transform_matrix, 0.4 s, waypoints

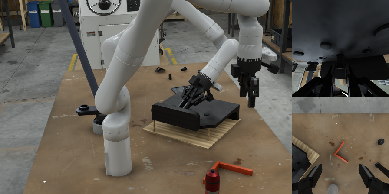R 499 -401 282, 0 0 -100, 0 -100 0, 85. L 346 -71 125, -68 -33 -66, 43 -90 0, 22. Camera 100 -1606 814, 5 92 -38, 100 -7 -4
right matrix: 1.000 -0.002 0.000 0.499 -0.002 -1.000 -0.001 -0.401 0.000 0.001 -1.000 0.282; gripper: 0.085
left matrix: 0.593 0.434 -0.678 0.346 0.283 -0.901 -0.330 -0.071 -0.754 0.004 -0.657 0.125; gripper: 0.022

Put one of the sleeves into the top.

right matrix: 1.000 -0.002 0.001 0.499 -0.002 -1.000 -0.001 -0.401 0.001 0.001 -1.000 0.282
left matrix: 0.599 0.434 -0.673 0.346 0.285 -0.901 -0.327 -0.071 -0.748 0.004 -0.663 0.121; gripper: 0.000
